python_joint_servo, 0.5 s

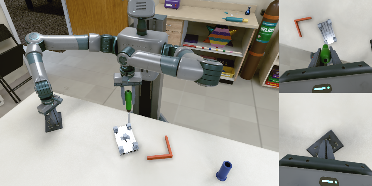R joints 107 57 -124 109 -88 68 -35, 556 -372 15, 0 0 -100, 99 -11 0, 3. L joints 111 28 -89 120 -69 90 -62, 459 74 237, 0 0 -100, 43 -90 0, 36. Torso joints 589. Base. Camera 1135 379 889, -73 -27 -63, -35 94 1
right.servo_j([1.861, 0.998, -2.163, 1.899, -1.532, 1.190, -0.615])
right.gripper.move(0.003)
left.servo_j([1.933, 0.493, -1.547, 2.099, -1.202, 1.573, -1.088])
left.gripper.move(0.036)
torso.move(0.589)
base.move(0.000, 0.000, 0.000)

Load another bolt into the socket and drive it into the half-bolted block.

right.servo_j([1.900, 1.025, -2.125, 1.918, -1.469, 1.217, -0.638])
right.gripper.move(0.000)
left.servo_j([1.934, 0.494, -1.546, 2.099, -1.200, 1.573, -1.088])
left.gripper.move(0.026)
